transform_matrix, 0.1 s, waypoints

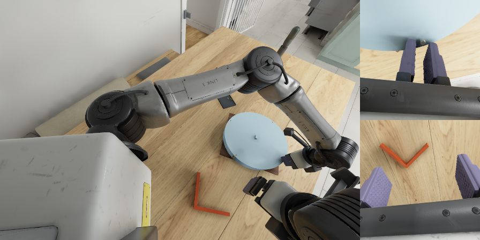R 362 38 274, 13 11 -98, 64 -77 0, 94. L 611 166 64, -3 12 -99, 98 22 -1, 16. Base. Camera 165 66 624, 4 49 -87, 100 -8 0
right matrix: 0.754 0.643 0.135 0.362 0.633 -0.766 0.114 0.038 0.176 -0.001 -0.984 0.274; gripper: 0.094
left matrix: -0.219 0.975 -0.033 0.611 0.968 0.221 0.116 0.166 0.120 -0.007 -0.993 0.064; gripper: 0.016
base: 0.000 0.000 0.000

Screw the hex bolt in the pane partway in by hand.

right matrix: 0.754 0.643 0.134 0.362 0.633 -0.766 0.114 0.038 0.176 -0.001 -0.984 0.274
left matrix: -0.218 0.975 -0.032 0.611 0.967 0.221 0.124 0.166 0.128 -0.004 -0.992 0.064
base: 0.000 0.000 -0.001
